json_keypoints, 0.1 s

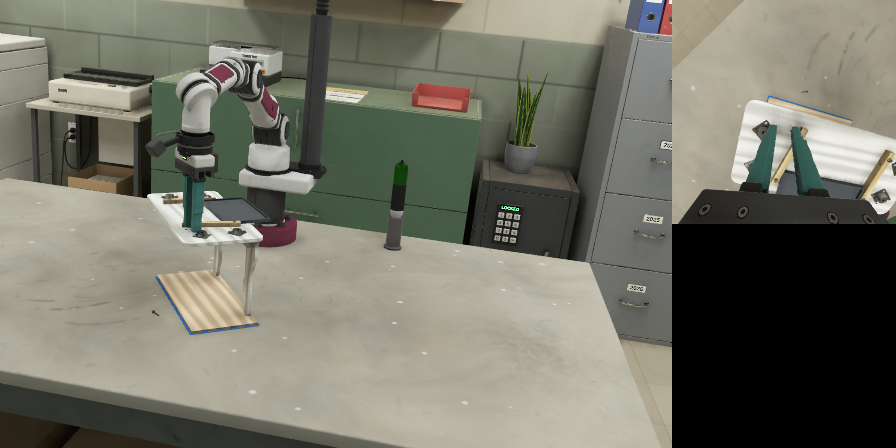R 538 4 207, -1 -1 -100, -67 -75 1, 21. Camera 1778 473 669, -94 -15 -32, -19 98 9
{"arm": {"points": [538.6, 4.9, 327.1, 551.3, 19.1, 206.9, 524.3, -11.3, 207.3]}}

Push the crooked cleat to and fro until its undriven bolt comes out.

{"arm": {"points": [538.6, 4.9, 327.2, 553.7, 22.0, 207.0, 521.7, -13.7, 207.5]}}
